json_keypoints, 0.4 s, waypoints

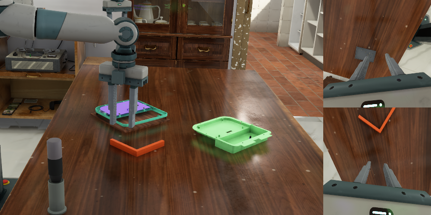R 526 -636 171, -1 0 -100, 93 -36 -1, 46. L 461 322 234, 0 0 -100, -88 -48 1, 60. Base. Camera 568 -1876 654, 5 94 -33, 100 -4 4
{"right": {"points": [526.7, -636.2, 291.5, 495.0, -624.3, 171.7, 556.8, -648.1, 171.3]}, "left": {"points": [461.2, 322.1, 353.9, 425.7, 302.4, 234.2, 495.6, 340.8, 233.7]}, "base": [0.0, 0.0, 0.000]}

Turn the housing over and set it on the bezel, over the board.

{"right": {"points": [597.2, -546.8, 270.6, 568.2, -529.6, 150.8, 625.6, -562.6, 150.4]}, "left": {"points": [461.0, 322.4, 354.0, 425.7, 302.5, 234.2, 495.6, 341.0, 233.8]}, "base": [0.1, 0.0, 0.000]}
